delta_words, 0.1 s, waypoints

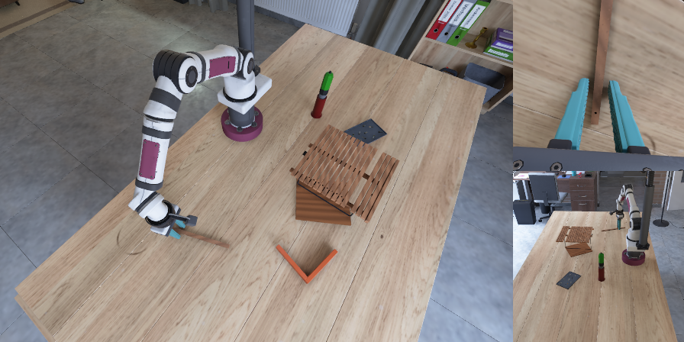R -241 710 191, 0 100 1, -29 1 -96, 25. Camera 725, 0 87 50, 100 0 0

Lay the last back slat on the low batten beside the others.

R up 1 cw 1 close 18
